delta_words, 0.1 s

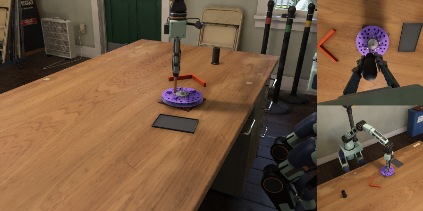R 71 366 1152, -1 100 0, -3 0 -100, 32. Base. Camera 509, 0 42 91, 100 -1 0

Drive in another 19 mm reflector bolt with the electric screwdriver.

R right 1 down 3 away 1 tipaway 0 close 32 B500500500
